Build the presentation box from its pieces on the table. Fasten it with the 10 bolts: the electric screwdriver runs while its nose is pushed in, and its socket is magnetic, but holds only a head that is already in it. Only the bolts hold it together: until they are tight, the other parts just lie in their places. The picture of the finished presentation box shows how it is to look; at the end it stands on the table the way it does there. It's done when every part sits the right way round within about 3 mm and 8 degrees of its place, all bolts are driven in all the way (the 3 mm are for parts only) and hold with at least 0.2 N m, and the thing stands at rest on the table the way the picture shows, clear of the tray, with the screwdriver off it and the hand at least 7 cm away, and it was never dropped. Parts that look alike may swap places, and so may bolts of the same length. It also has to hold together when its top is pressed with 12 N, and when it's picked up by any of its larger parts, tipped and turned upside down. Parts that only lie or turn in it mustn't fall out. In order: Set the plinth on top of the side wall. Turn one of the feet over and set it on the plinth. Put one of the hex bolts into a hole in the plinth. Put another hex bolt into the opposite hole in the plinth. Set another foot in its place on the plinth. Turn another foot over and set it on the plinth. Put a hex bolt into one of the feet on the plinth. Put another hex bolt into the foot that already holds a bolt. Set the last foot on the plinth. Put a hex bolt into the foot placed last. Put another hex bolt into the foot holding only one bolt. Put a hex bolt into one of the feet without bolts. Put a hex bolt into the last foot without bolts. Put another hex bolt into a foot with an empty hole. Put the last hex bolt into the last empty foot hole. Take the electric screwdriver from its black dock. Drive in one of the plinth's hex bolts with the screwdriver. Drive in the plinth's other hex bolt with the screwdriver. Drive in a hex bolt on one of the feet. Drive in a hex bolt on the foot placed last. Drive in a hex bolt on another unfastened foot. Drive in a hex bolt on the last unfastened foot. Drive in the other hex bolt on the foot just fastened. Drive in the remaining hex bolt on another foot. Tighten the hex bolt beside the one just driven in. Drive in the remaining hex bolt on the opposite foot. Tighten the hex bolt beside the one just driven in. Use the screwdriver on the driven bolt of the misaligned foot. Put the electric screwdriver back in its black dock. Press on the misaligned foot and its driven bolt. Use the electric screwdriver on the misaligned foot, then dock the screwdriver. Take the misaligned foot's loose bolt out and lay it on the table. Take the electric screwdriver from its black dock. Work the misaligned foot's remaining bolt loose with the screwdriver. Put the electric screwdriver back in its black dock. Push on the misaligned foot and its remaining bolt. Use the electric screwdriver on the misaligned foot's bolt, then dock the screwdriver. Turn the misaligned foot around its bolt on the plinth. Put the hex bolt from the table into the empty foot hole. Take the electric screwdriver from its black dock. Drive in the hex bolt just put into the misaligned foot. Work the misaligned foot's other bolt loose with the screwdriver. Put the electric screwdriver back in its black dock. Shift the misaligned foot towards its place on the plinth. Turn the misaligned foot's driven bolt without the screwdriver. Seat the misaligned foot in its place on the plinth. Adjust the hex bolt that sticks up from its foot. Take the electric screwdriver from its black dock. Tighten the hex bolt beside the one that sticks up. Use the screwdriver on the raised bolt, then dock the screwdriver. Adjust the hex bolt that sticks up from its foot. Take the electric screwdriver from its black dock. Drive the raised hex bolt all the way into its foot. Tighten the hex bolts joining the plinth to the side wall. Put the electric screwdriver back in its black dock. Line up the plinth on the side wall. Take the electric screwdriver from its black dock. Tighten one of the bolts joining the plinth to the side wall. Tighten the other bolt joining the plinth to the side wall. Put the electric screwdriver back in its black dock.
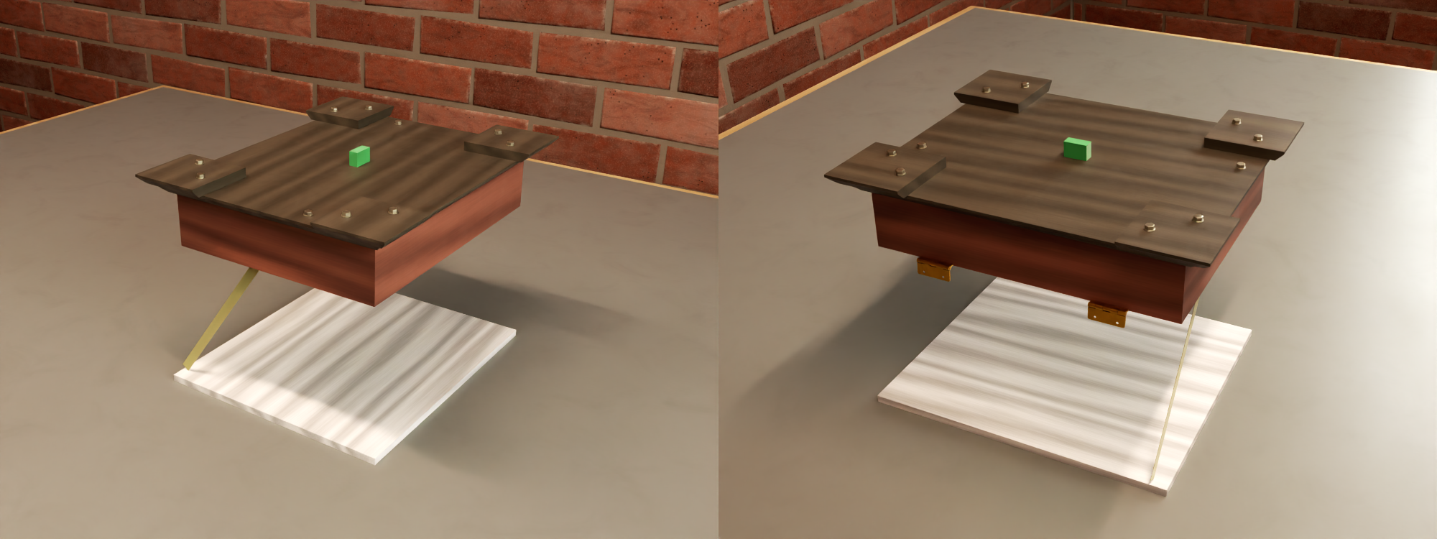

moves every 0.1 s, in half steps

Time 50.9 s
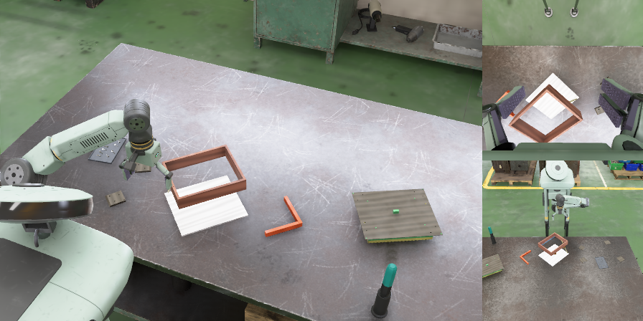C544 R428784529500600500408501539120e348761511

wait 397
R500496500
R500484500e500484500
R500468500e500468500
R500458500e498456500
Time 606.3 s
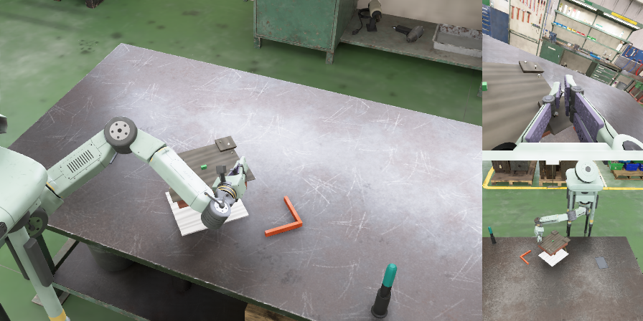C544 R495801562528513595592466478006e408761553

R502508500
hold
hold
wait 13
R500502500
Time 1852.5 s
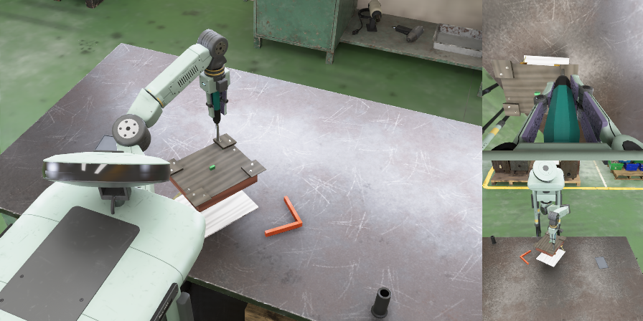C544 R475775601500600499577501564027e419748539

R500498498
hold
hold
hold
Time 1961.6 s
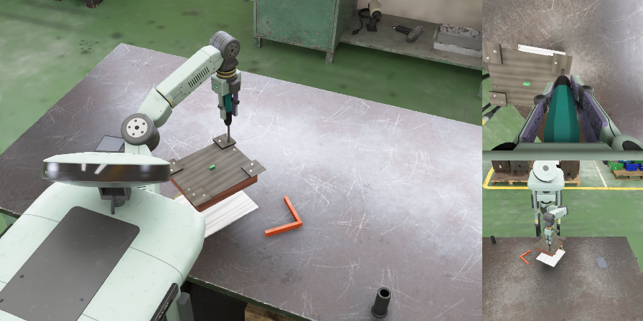C544 R484776600500600499570501571027e425748541

hold
hold
hold
hold
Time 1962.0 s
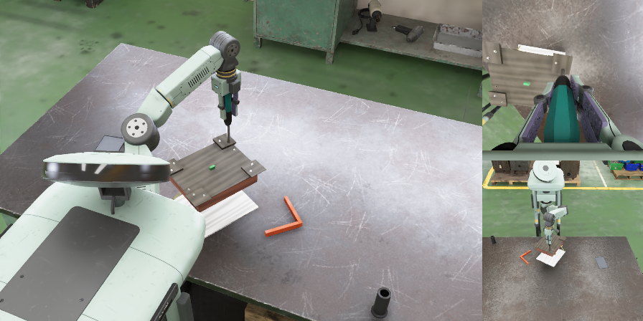C544 R484776600500600499570501571027e425748541

hold
hold
hold
hold
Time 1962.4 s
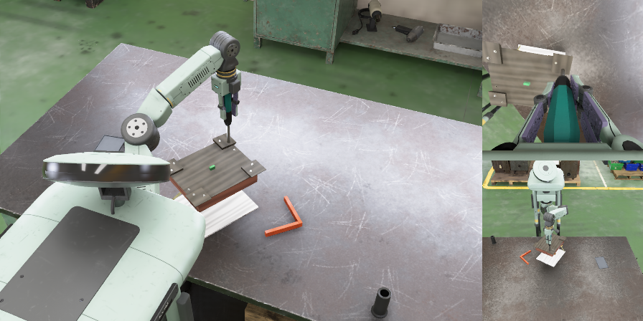C544 R484776600500600499570501571027e425748541

hold
hold
hold
hold
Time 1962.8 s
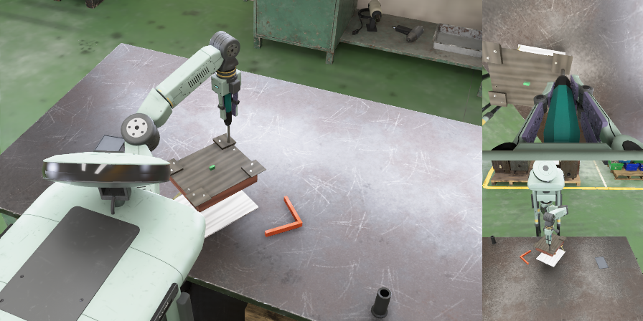C544 R484776600500600499570501571027e425748541

hold
hold
hold
hold
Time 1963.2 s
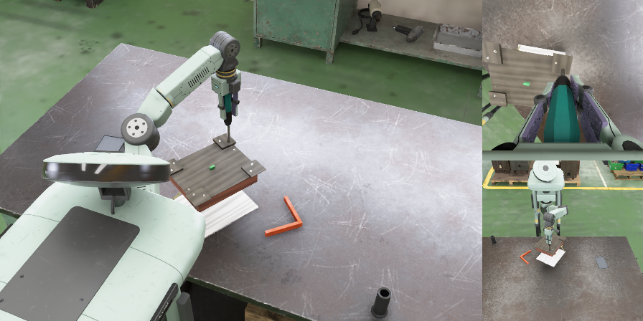C544 R484776600500600499570501571027e425748541

hold
hold
hold
hold
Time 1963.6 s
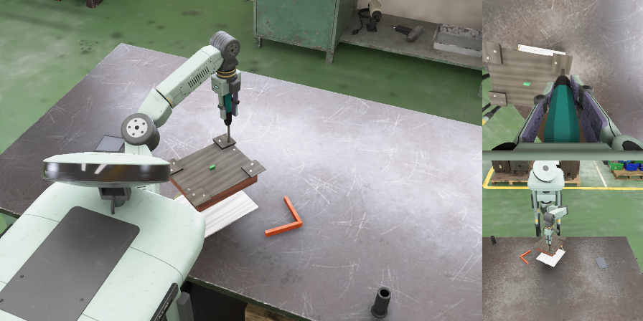C544 R484776600500600499570501571027e425748541

hold
hold
hold
hold
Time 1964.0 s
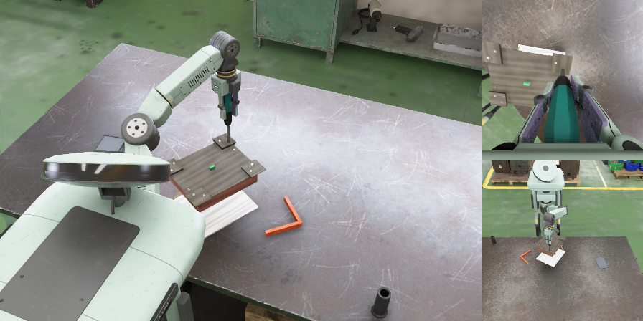C544 R484776600500600499570501571027e425748541

hold
R500496500
R500494500
R500492500
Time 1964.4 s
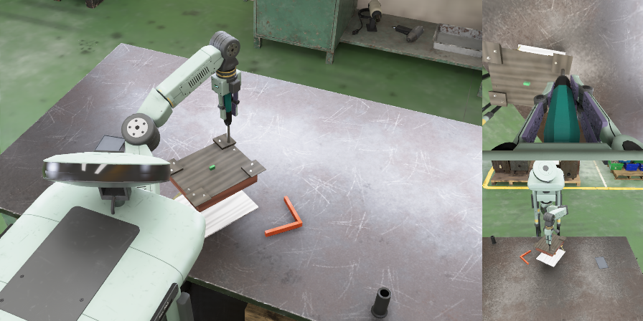C544 R484776600500600498570501571027e425749541

R500488498
hold
R498492498
R498498500
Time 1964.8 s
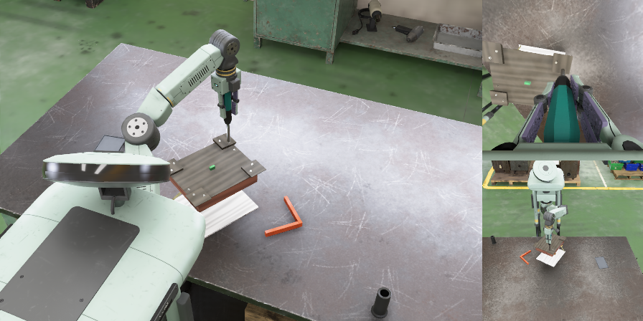C544 R484775600500600499570501571027e425748540

hold
hold
R500498500
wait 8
R500496500
hold
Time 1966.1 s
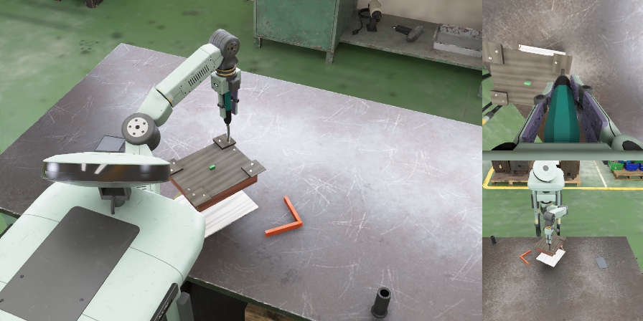C544 R484774600500600499570501571027e425748540

R500494500
R500492500
R500490500
R500492498
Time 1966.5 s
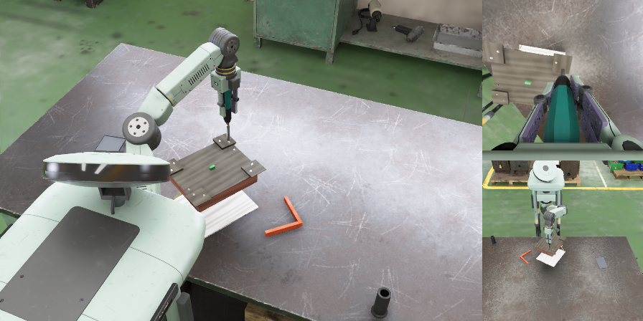C544 R483773600500600499570501571027e426747540

R500494498
hold
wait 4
R496496499
R491494497
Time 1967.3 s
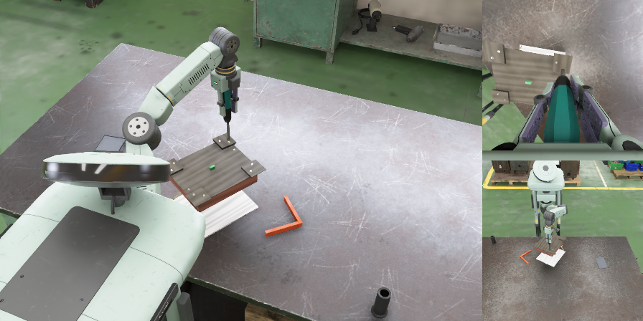C544 R483773600500600499570501571027e426747540

R485492496
R481492495
R479490496
R481490495
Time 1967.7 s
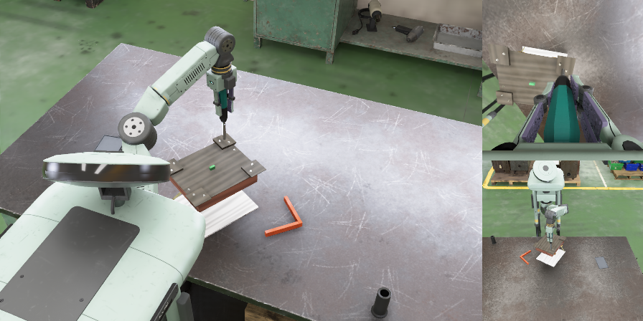C544 R480771599500600499570501571027e423746539

R485492494502500500500
R489494496
hold
hold
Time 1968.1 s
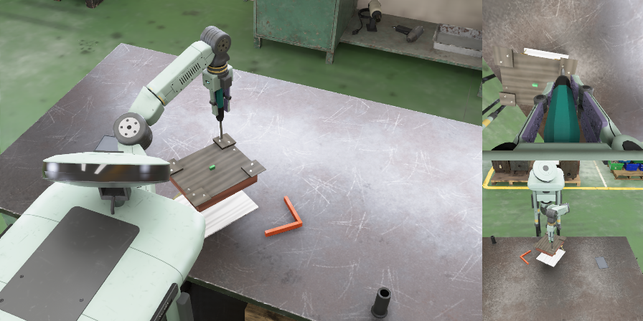C544 R477770598500600500570500571027e420746538

R500498500
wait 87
R500498500500500502500
R500500500
R502502502501500504500
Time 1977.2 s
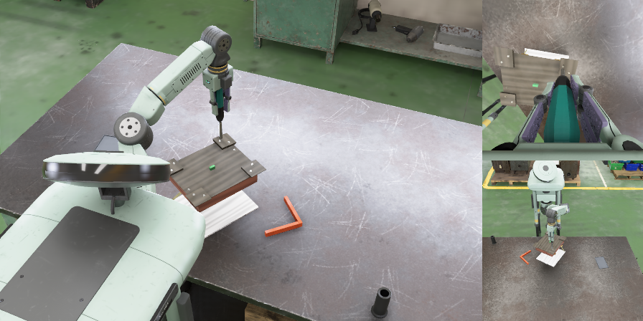C544 R477770599500600500570501571027e421746538

R504502501501500506500
R504502501501500508500
R504504501503500508500
R502504502503500506500
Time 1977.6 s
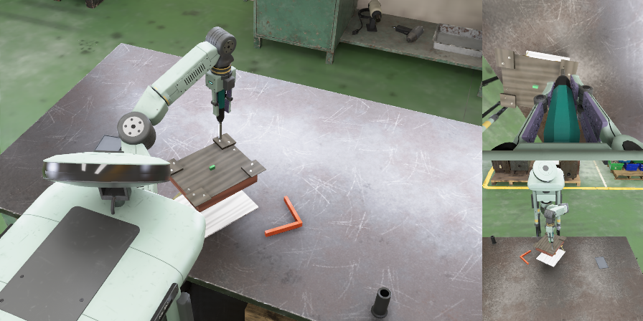C544 R478772599495600501570503571027e423745539

R502504502501500506500
R502504502
R502506500
R500504500
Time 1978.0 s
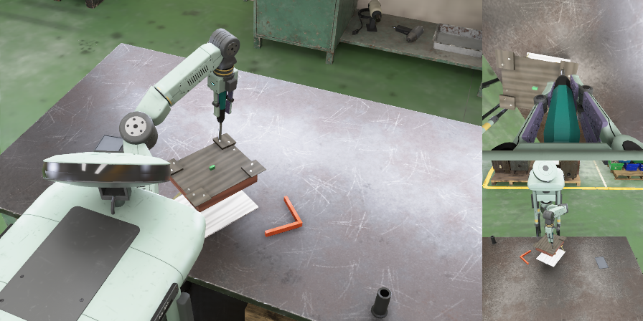C544 R479773599492600501570505571027e424745539

R498504500
hold
R500502500
R500502500
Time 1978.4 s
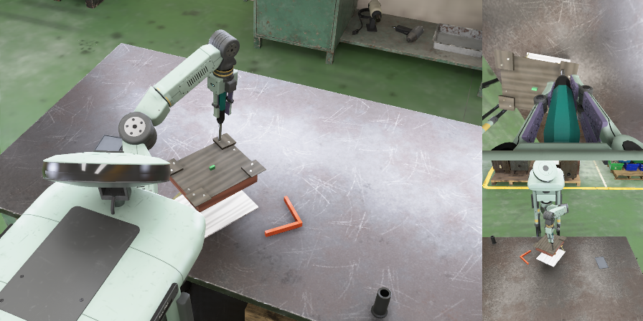C544 R479774599492600501570505571027e424746539

hold
R498502500
hold
hold
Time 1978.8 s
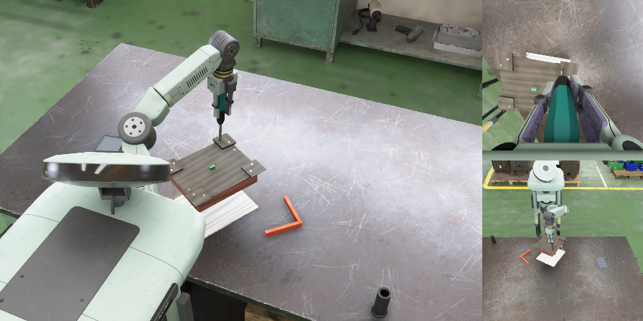C544 R478774599492600501570504571027e423746539

hold
R500500500
hold
hold
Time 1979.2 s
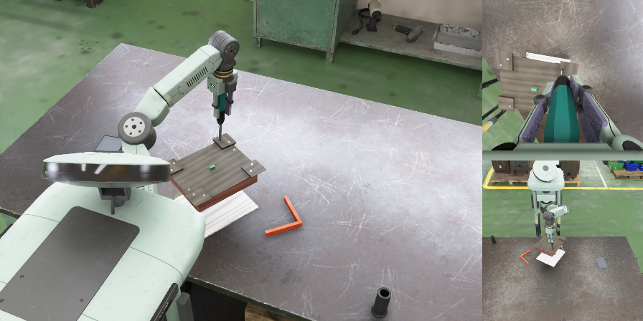C544 R478774599492600501570504571027e423746539

hold
hold
hold
hold
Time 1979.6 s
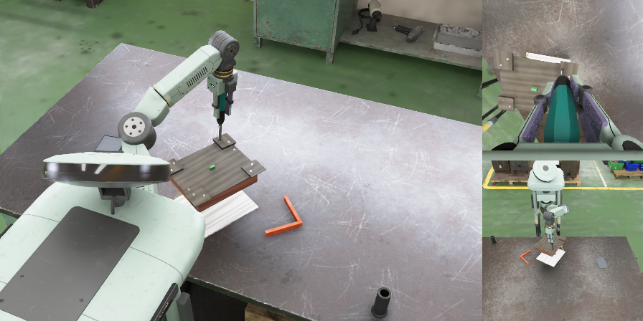C544 R478774599492600501570504571027e423746539

hold
hold
hold
hold
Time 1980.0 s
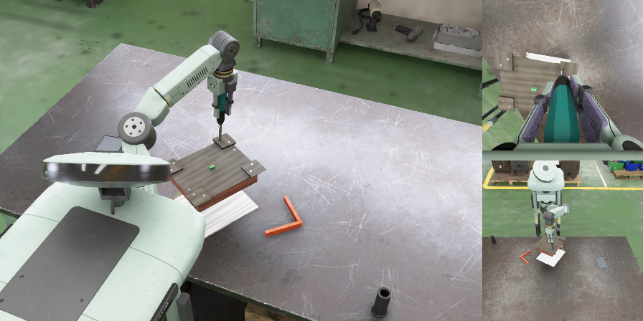C544 R478774599492600501570504571027e423746539

hold
hold
hold
hold
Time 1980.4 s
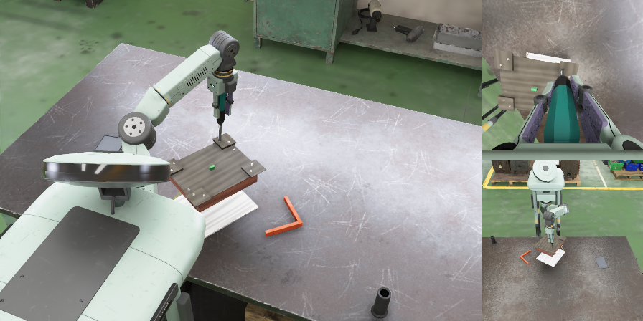C544 R478774599492600501570504571027e423746539

hold
hold
hold
hold
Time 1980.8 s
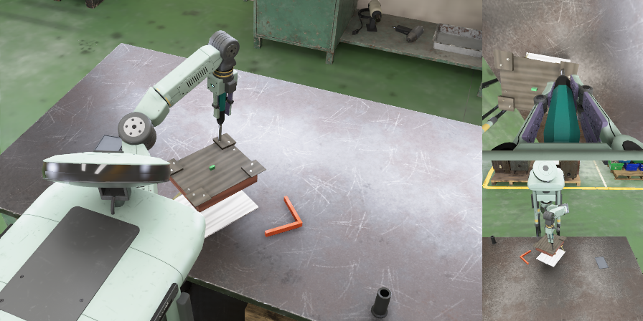C544 R478774599492600501570504571027e423746539

hold
hold
hold
hold
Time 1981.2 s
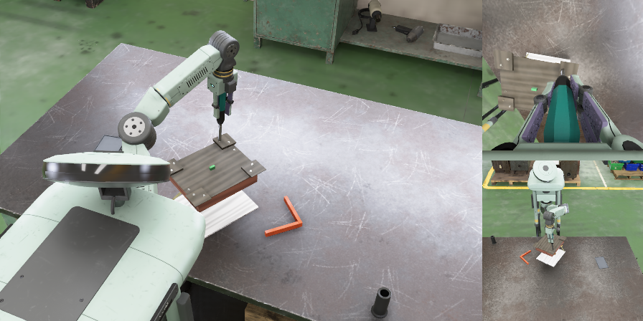C544 R478774599492600501570504571027e423746539

hold
hold
hold
hold
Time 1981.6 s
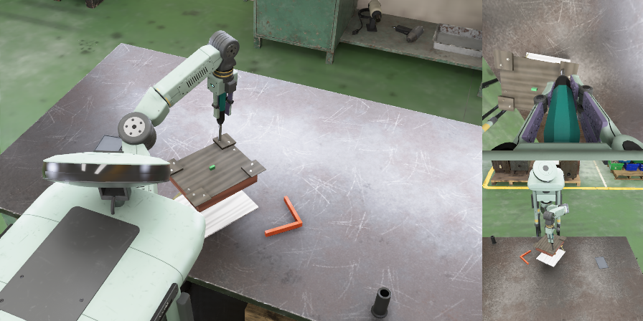C544 R478774599492600501570504571027e423746539

hold
hold
hold
hold
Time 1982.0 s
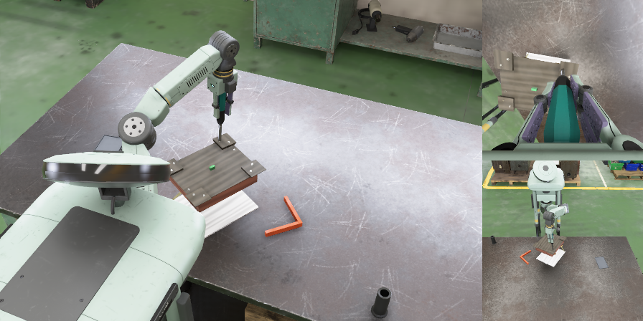C544 R478774599492600501570504571027e423746539

hold
hold
hold
hold
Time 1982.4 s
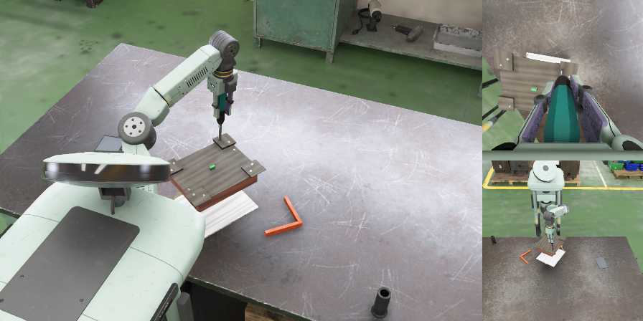C544 R478774599492600501570504571027e423746539

hold
hold
hold
hold
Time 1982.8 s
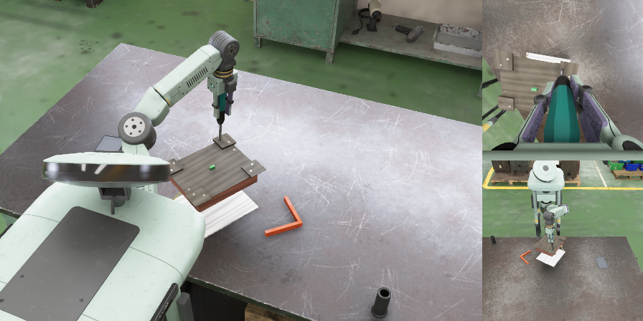C544 R478774599492600501570504571027e423746539

hold
hold
R500500500498514500500
R500500500498532502500
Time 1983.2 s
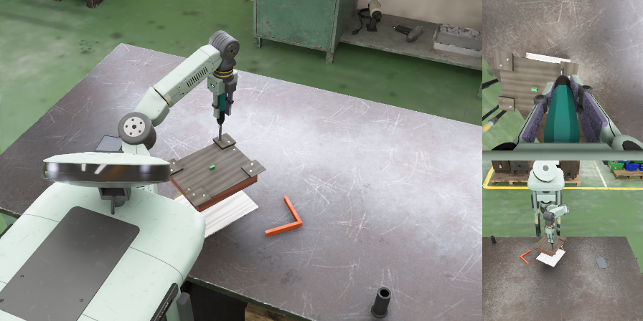C544 R478774599492600501572505569027e423746539

R502500498496542503500
R500500498496544503500
R500500498496544501500
R498498498496544501500
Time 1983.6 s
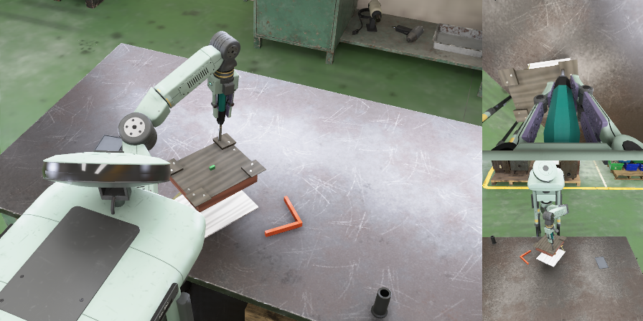C544 R479775599492600502590507544027e423747540

R498498500496544501500
R498498500494546503500
R500496500496544503500
R500496500496542503500
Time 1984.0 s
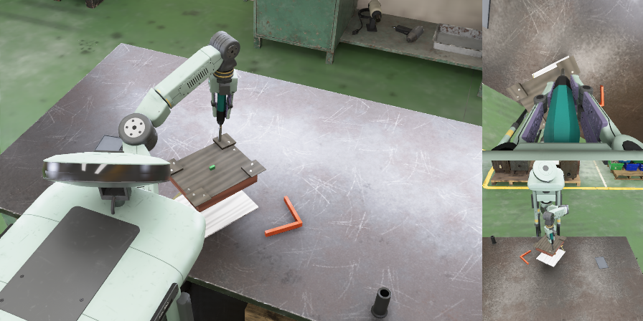C544 R479775599492600502599508513027e423748540

R500496500496544501500
R500498500496544503500
R500496498498544502500
R500496498498542502500
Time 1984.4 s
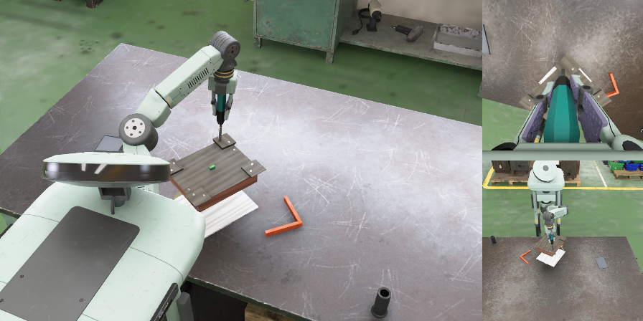C544 R479775599491600502598509481027e423749540

R500496498498530500500
hold
R500496500
hold
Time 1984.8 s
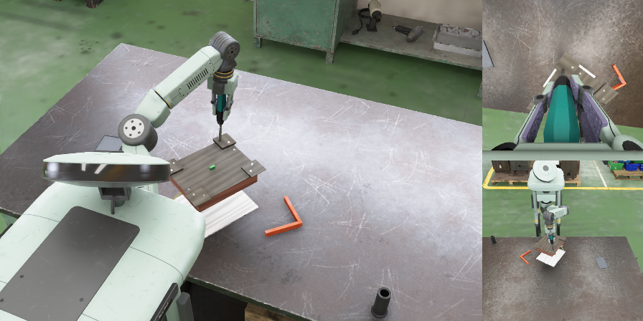C544 R479775599492600502594509468027e423749541

hold
R500496498500500500500
hold
hold
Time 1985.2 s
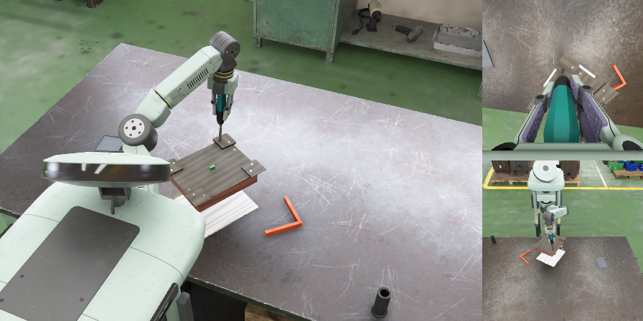C544 R479775599491600502594509468027e423749541

R500496500
hold
hold
hold
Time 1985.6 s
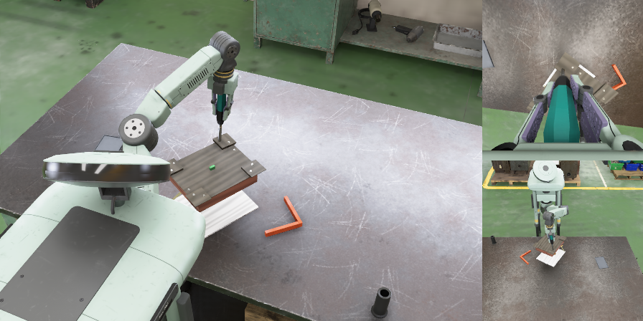C544 R479775599491600502594509468027e423749541

hold
hold
hold
hold
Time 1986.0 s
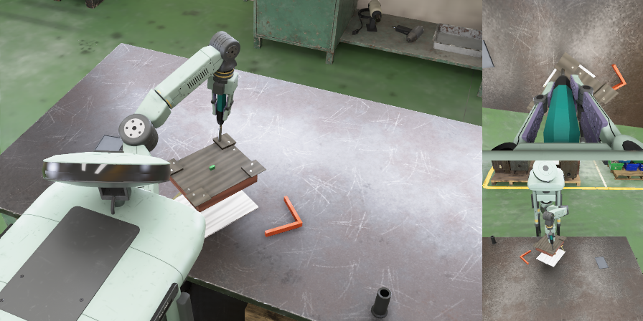C544 R479775599491600502594509468027e423749541

hold
hold
hold
hold
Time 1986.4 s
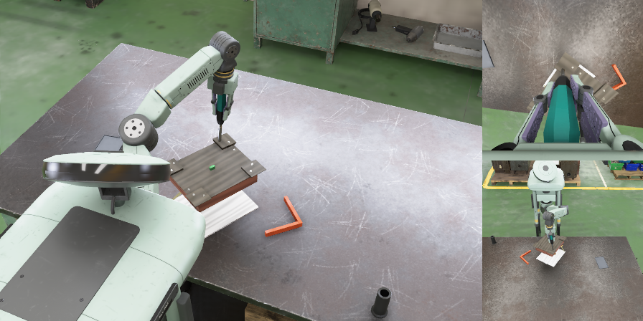C544 R479775599491600502594509468027e423749541

hold
hold
hold
hold
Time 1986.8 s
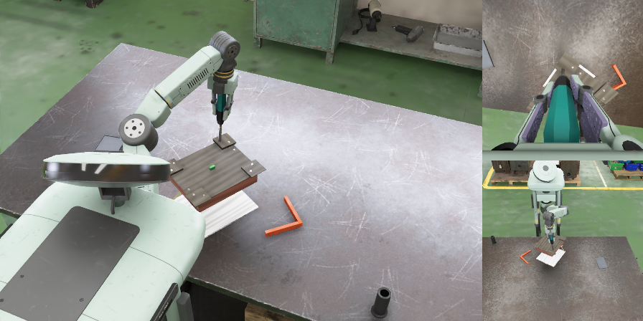C544 R479775599491600502594509468027e423749541

hold
hold
hold
hold
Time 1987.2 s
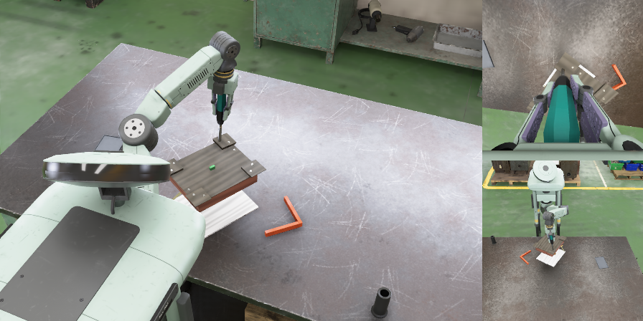C544 R479775599491600502594509468027e423749541

hold
hold
hold
hold
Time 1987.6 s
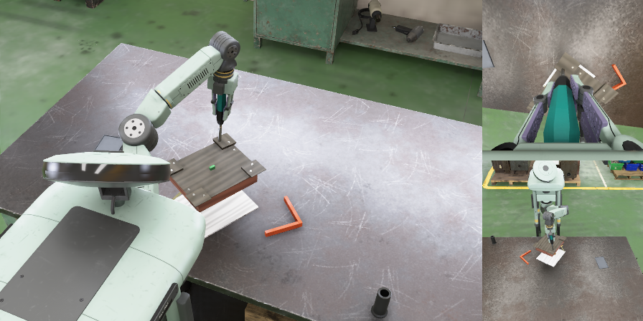C544 R479775599491600502594509468027e423749541

hold
hold
hold
hold
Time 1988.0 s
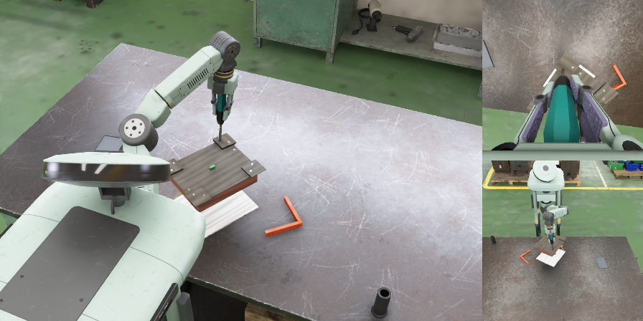C544 R479775599491600502594509468027e423749541

hold
hold
hold
hold
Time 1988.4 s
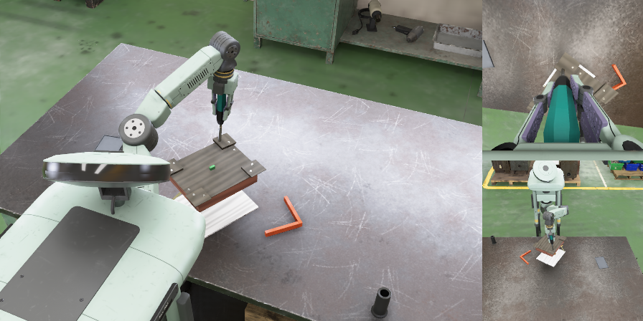C544 R479775599491600502594509468027e423749541

hold
hold
hold
hold
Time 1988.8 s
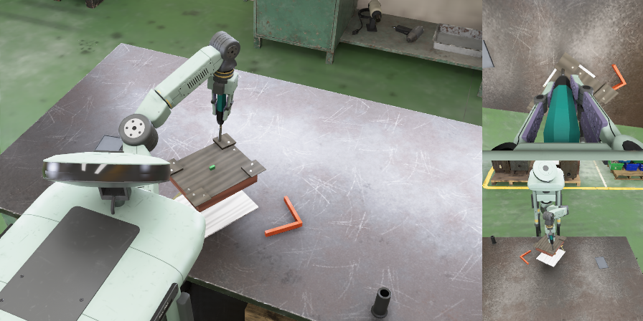C544 R479775599491600502594509468027e423749541

hold
hold
hold
hold
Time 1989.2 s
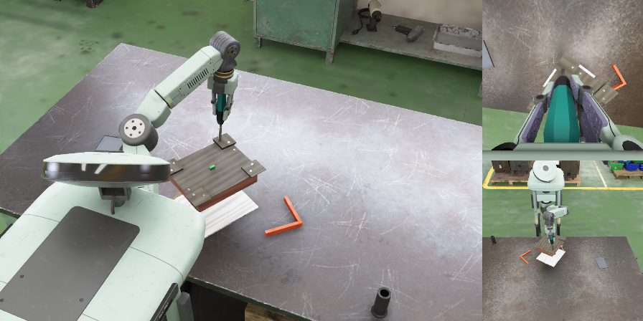C544 R479775599491600502594509468027e423749541

hold
hold
hold
hold
